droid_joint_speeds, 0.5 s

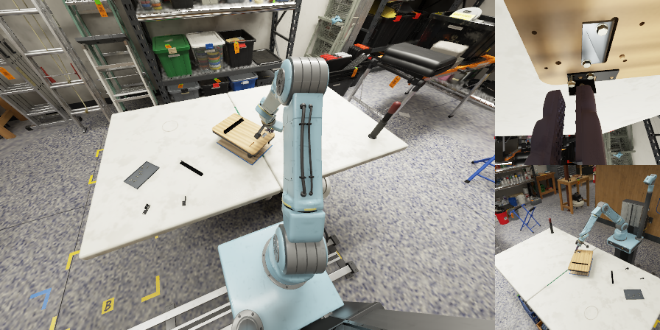R joints 19 40 6 100 -52 29 65, 630 -191 127, 30 -31 -90, 74 67 2, 11. Torso joints 481. Base. Camera 11 159 702, 59 -21 -78, -34 -94 0

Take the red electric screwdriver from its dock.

[0.39, -0.11, 0.29, -0.09, 0.00, 0.43, -1.16, 0.36, 0.000, 0.000, 0.000, 0.000]
